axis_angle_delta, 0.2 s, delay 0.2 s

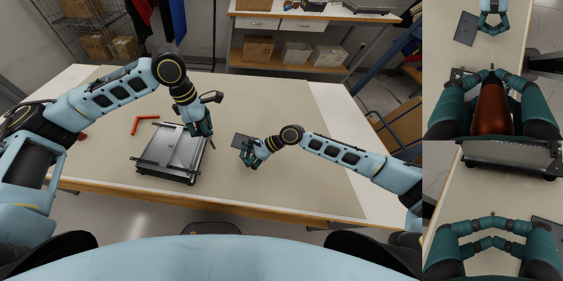R 408 -134 71, -1 63 -78, 100 0 -1, 0, tips 19 -4 108, 19 5 108, -19 6 109, -19 -6 109. L 415 21 257, -3 -30 -95, -100 1 2, 7, tips 21 11 129, 19 -13 130, -19 -3 129, -19 7 130. Base. Head 0 55. Camera 126 -1 617, 57 0 -82, 0 -100 0

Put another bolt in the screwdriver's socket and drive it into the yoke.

right position: 0.0 1.6 0.1; rotation: 1.00 -0.01 -0.02 14.5; thumb: 0.0 0.1 -0.1; index: 0.0 -0.2 -0.2; middle: 0.0 -0.4 -0.3; ring: 0.0 0.4 -0.3
left position: -0.8 -5.0 -1.3; rotation: -1.00 -0.04 0.04 7.7; gripper: 0.0; thumb: -0.3 -1.6 -0.9; index: 0.0 2.9 -1.8; middle: 0.0 2.7 -2.0; ring: 0.0 -3.0 -2.1
base: 0.0 0.0 0.0
